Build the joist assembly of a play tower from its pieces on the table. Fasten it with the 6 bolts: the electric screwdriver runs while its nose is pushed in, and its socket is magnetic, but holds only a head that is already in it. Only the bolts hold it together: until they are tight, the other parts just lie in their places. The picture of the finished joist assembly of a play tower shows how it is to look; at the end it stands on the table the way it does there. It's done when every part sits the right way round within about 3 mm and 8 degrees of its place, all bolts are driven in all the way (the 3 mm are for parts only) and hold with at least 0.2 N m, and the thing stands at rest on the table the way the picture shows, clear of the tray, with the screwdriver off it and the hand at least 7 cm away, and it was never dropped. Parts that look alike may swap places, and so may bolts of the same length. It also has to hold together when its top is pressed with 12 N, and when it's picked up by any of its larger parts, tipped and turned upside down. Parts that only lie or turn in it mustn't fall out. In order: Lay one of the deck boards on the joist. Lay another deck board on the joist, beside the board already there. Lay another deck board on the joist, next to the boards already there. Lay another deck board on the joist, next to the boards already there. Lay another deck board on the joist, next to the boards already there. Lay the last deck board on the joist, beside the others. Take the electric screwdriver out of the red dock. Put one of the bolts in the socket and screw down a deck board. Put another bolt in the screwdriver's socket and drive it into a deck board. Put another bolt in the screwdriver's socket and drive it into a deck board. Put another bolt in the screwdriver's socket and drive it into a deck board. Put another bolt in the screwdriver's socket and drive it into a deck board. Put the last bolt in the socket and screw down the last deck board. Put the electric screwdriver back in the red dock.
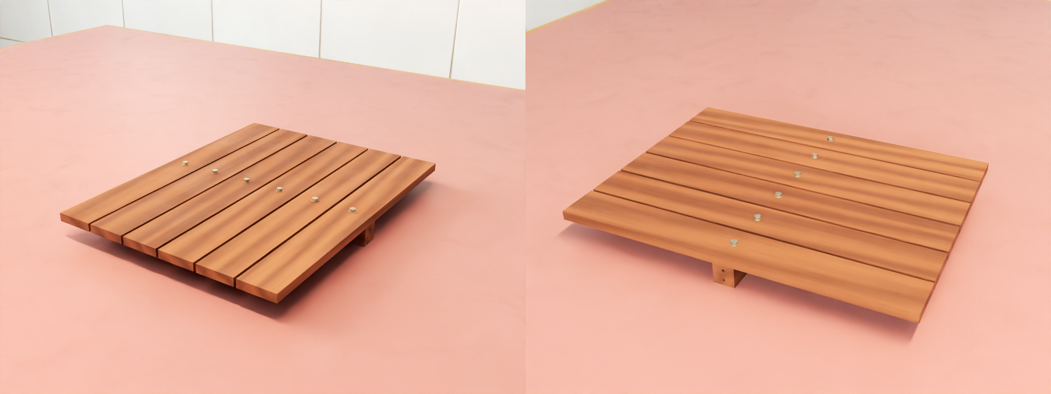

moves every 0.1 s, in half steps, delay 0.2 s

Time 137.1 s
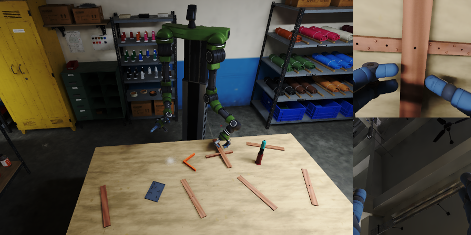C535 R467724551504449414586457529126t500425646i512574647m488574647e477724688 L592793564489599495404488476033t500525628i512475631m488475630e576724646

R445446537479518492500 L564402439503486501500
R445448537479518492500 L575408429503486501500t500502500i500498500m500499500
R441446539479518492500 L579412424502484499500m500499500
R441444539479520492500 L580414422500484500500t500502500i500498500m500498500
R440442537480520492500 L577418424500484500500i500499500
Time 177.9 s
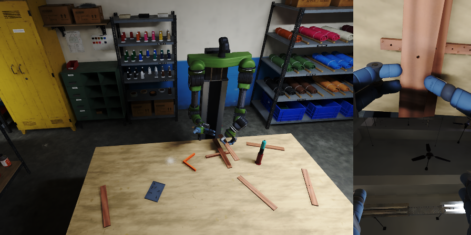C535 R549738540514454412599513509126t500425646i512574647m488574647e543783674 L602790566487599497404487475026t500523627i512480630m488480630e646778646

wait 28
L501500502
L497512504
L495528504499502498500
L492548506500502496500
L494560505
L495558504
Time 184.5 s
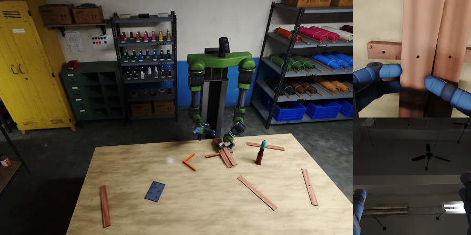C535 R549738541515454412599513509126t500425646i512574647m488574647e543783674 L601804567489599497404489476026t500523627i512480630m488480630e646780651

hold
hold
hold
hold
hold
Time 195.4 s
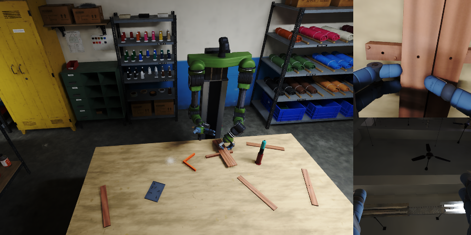C535 R549738541514454413599513509126t500425646i512574647m488574647e543783674 L601804567489599497404489476027t500524627i512480630m488480630e646780651

L501492502m500498500
L501484502t500500501i500497500m500496500
L501470502t500500501
L501458502t500500501
L501440502t500501501
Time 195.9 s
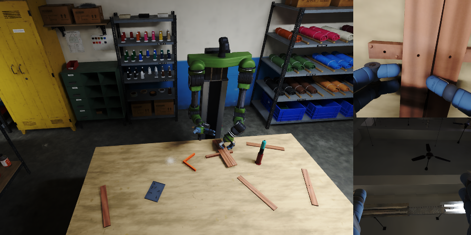C535 R549738541514454412599513509126t500425646i512574647m488574647e543783674 L601803567489599497404488476032t500525628i512477630m488476630e646780651

L500430500t500501501
L500434500
L501450502
hold
L499488503
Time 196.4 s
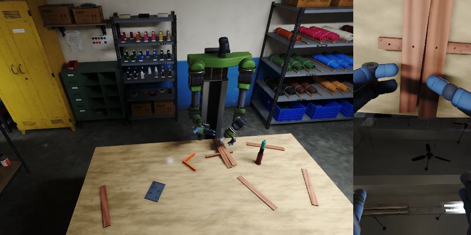C535 R549738540514454413599513509126t500425646i512574647m488574647e543783674 L601790566489599496404488476035t500526629i512475630m488475630e645778646

hold
hold
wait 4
B500499494
B501498485
B501497473
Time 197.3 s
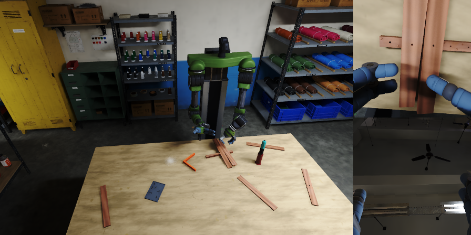C535 R549738541514454412599513509126t500425646i512574647m488574647e542783674 L601788567489599497404489476035t500526629i512475630m488475630e644778645

B502497463
B502496453
B502494444
B502493436
B503492429
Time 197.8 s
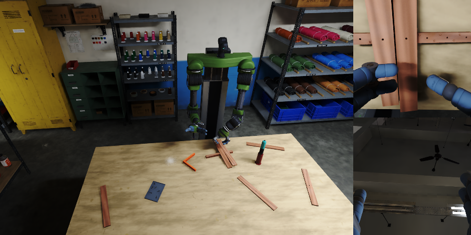C535 R532738546505454411599513499126t500425646i512574647m488574647e540783679 L586788566489599498402488487035t500526629i512475630m488475630e638778640

B503492424
B503492420
B503492419
B503491418
B503491420
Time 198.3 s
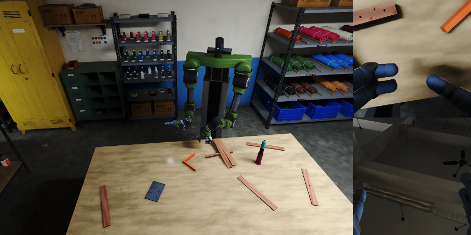C535 R492738566482454413595513473126t500425646i512574647m488574647e534783693 L550788572489599501401489513035t500526629i512475630m488475630e619778629

B503492422
B503493427
B502493433
B502494441
B502495449
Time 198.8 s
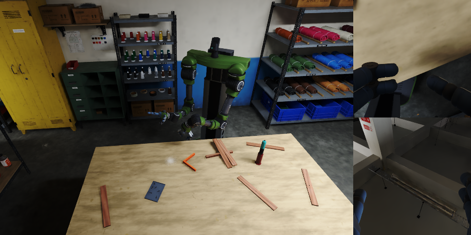C535 R456738600458454422584513447126t500425646i512574647m488574647e533783710 L513788589489599504409489540035t500526629i512475630m488475630e596778624

B502496458
B501496469
B501498480
B500499491
hold
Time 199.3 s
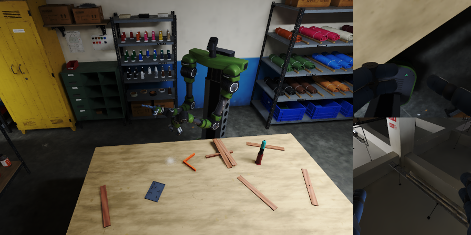C535 R439738625445454431573513433126t500425646i512574647m488574647e534783720 L493788604490599506418489556035t500526629i512475630m488475630e581778625

hold
hold
hold
hold
hold
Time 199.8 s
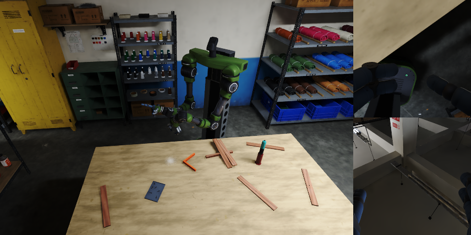C535 R438738627444454431572513432126t500425646i512574647m488574647e534783721 L492788606490599506419489557035t500526629i512475630m488475630e580778625

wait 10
L504498498
L516500488500496500500
L532500474500494500500t500501500i500499500
L555504452500488500500
L574504432500484500500m500499500
L586504419500480500500
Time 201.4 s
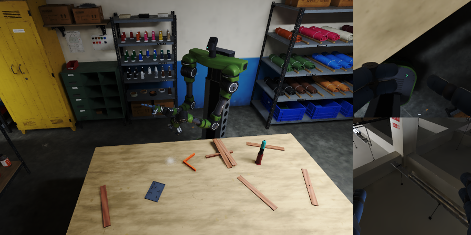C535 R438738627444454431572513432126t500425646i512574647m488574647e534783720 L494788604490599506418489555035t500527629i512475630m488475630e581778625

L588504416500478500500t500501500i500499500
L589502418499478498500
L590502419499478498500i500499500m500499500
L590500419499480498500
L591502421499480498500t500501500i500499500
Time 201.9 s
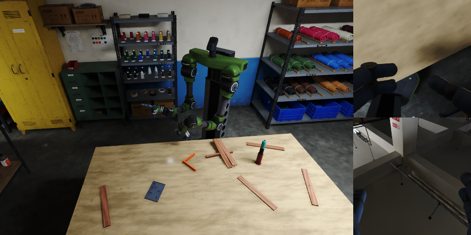C535 R438738627444454431572513432126t500425646i512574647m488574647e534783721 L511789587489599505411488543037t500528629i512474630m488474630e591780624

L589504422499480498500
L589506422499478498500i500499500m500499500
L593506420499478498500
L594504418500478500500t500501500i500499500m500499500
L594502418500478500500
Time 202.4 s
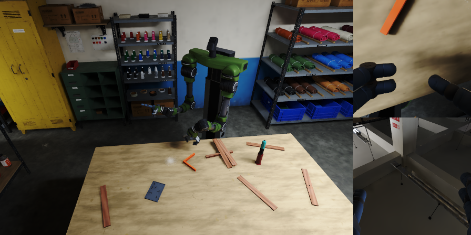C535 R438738627444454431572513432126t500425646i512574647m488574647e534783720 L532790568489599503404488527039t500529629i512472630m488473630e599781622

L591502417499478498500i500499500m500499500
L591504417499478498500
L589504418499478498500t500501500i500499500m500499500
L587504418499480498500
L586502421499480498500i500499500m500499500
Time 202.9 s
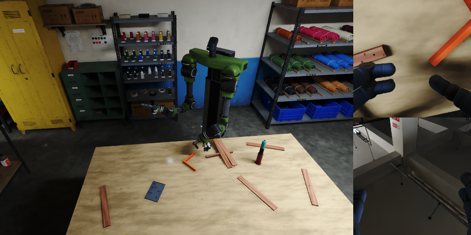C535 R438738627444454431572513432126t500425646i512574647m488574647e534783720 L552791550488599502401488511041t500530629i512471630m488472630e602781617

L587504423499480498500
L589504422499478498500t500501500i500499500m500499500
L588504420499478498500
L588502420499478498500i500499500m500499500
L588500420499480498500
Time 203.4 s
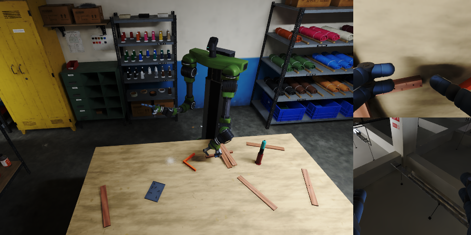C535 R438737627444454431572513432126t500425646i512574647m488574647e534783720 L569792534488599501401489497043t500531629i512471630m488471630e605779610

L589500422499480498500
L592500418497478499500
L595500417497476499500t500501500i500499500m500499500
L596502414497476499500
L594502418499478498500
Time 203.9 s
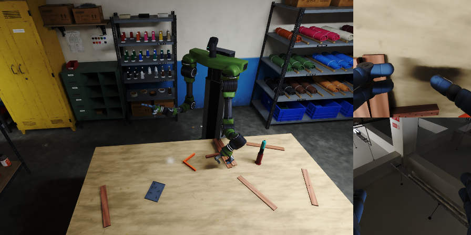C535 R438737627444454431572513432126t500425646i512574647m488574647e534783720 L588793516489599499402489482044t500531629i512470630m488470630e611775599

L589502418499480498500
L587502418499480498500
L587500418499480498500
L591498421497478499500
L590498424497478499500
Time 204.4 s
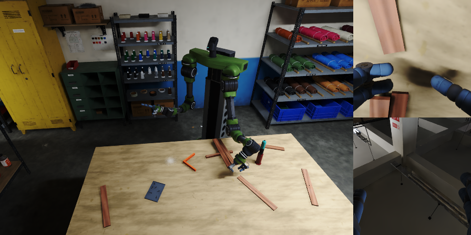C535 R439737627444454431572513432126t500425646i512574647m488574647e534783720 L608794497490599498407489466046t500532629i512469630m488469630e618767586

L588500425497478499500
L585502424499480498500
L585502424499480498500
L574502436499482498500
L557500453497486499500
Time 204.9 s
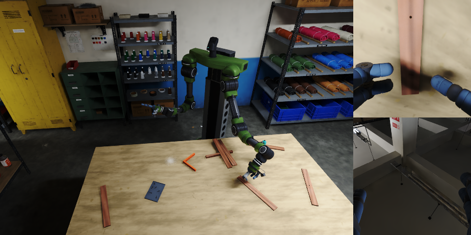C535 R439737627444454431572513432126t500425646i512574647m488574647e534783721 L627795480490599496413490451046t500532629i512469630m488469630e627755573

L532498474497492499500
L515496489
hold
hold
hold
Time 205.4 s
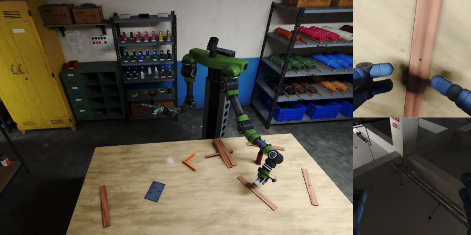C535 R439737627444454431572513432126t500425646i512574647m488574647e534783721 L638796469491599495418490444046t500532629i512469630m488469630e633744565

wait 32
L495502504
L486516507
L473534513500502500500
L460554519500504500500
L457564521
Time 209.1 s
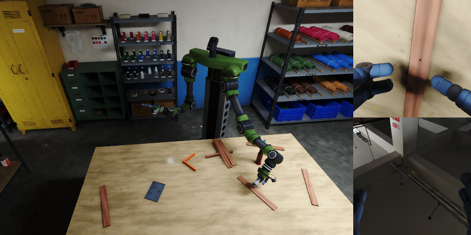C535 R439737627444454431572513432126t500425646i512574647m488574647e534783720 L637797470491599495418490444046t500532629i512469630m488469630e632745566

L468558516
L484544508
L497530504
L499518503
L500512504
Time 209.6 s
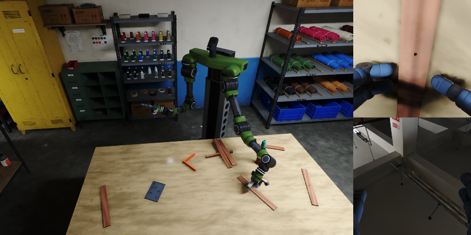C535 R438737627444454431572513432126t500425646i512574647m488574647e534783720 L630809472491599495417490445046t500532629i512469630m488469630e629749569

L499512503t500495500i500504501m500504501
hold
hold
L498510501499502503500t500501500i500503502m500503502
Lt500501500i500503502m500503502
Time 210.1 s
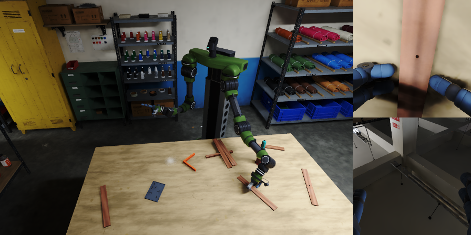C535 R439737627444454431572513432126t500425646i512574647m488574647e534783720 L631810472492600495417491445040t500529629i512472629m488472629e629749568

L497510504i500503502m500503502
Li500503501m500503501
Li500504501m500504501
hold
Li500504501
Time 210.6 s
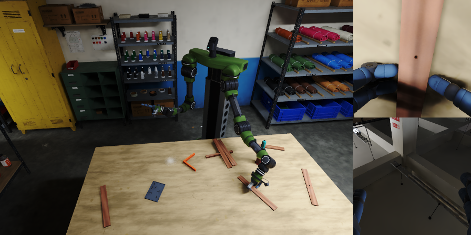C535 R439737627444454431572513432126t500425646i512574647m488574647e534783720 L631810472492600495417490446037t500529629i512475629m488475629e629749568

Lm500499501
Lt500495499i500501501m500501501
Lt500488495i500505499m500506499
Lt500483491i500510496m500511496
Lt500484491i500511496m500512496
Lt500489495
Lt500489495i500512496
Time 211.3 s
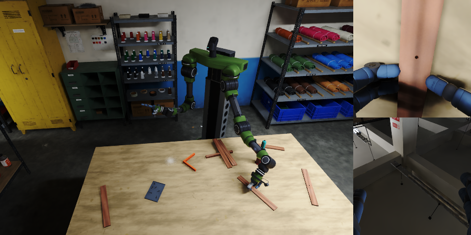C535 R438737627444454431572513432126t500425646i512574647m488574647e534783720 L631810472491599494417490446028t500523626i512478629m488478629e629749568

Lt500488495m500512496
hold
hold
Li500512496m500512496
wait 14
Lt500487494
hold
hold
hold
hold
hold
hold
hold
hold
hold
hold
hold
hold
hold
R502500499 L497506504
R510500493503498501500 L497490504
R521498483504494503500 L497468504
R532496474506490504500 L497432504
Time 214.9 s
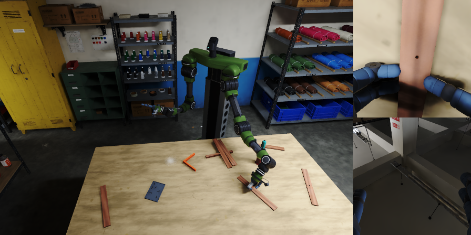C535 R439738627444454431572514432126t500425646i512574647m488574647e534784720 L631810472491599494417489446027t500523626i512478629m488478629e629749568

R542496467507486505500 L492402506t500485492i500512495m500512495
R552494460511484508500 L474388510503502505500
R561494451513482509500 L450392515505506511500m500512496
R564494443513480509500 L425404518508508516500
R563496441513480509500 L407416522509510518500
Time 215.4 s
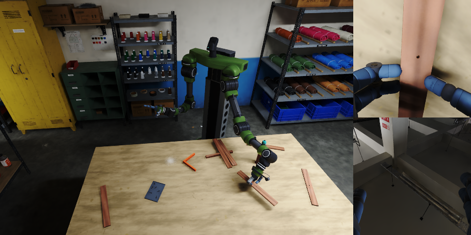C535 R447737620452456424577520439126t500425646i512574647m488574647e534783721 L628794473489599495417488446027t500523627i512479629m488479629e628750569

R558496446512480507500 L394422524509510520500
R555498449512480507500 L390422524508510521500
R558498450512480507500 L392422525508510521500
R560498449513480509500 L395424526508510521500
R560498449513482509500 L395424526510510522500
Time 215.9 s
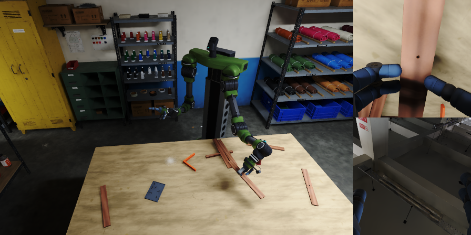C535 R460736607466462414583530453126t500425646i512574647m488574647e533783721 L607776477476597502415480451027t500523627i512479630m488479630e623749567

R557496448513482509500 L394424524510510522500
R559496447512482507500 L394422524509512523500
R563494446512480507500 L395422526508512521500i500511496
R564494443513480509500 L394424524508510521500
R562494444513480509500 L393426522508510521500
